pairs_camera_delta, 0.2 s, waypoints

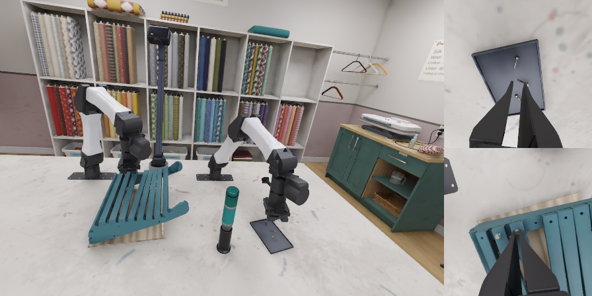R -379 90 867, -17 81 56, 98 7 20, 6. L 183 265 754, -6 95 30, 100 7 -1, 14. Camera 556, 11 -92 -37

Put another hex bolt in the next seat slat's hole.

R: rotation rx=+0.0 ry=-0.1 rz=+0.0 grip=+11 | L: position x=-1 y=+0 z=+0 rotation rx=+0.4 ry=-0.5 rz=+0.4
